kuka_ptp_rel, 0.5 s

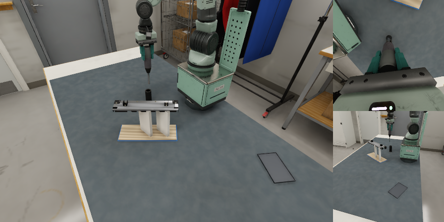R joints -14 2 -36 132 2 46 76, 288 -138 1087, 1 1 -100, 99 -15 0, 37. Camera 703 676 1482, -42 -64 -65, -84 55 0

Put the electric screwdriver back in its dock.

PTP_REL {A1 9.13, A2 12.28, A3 1.40, A4 4.20, A5 14.04, A6 -13.37, A7 -19.23}
GRIP(27.2)
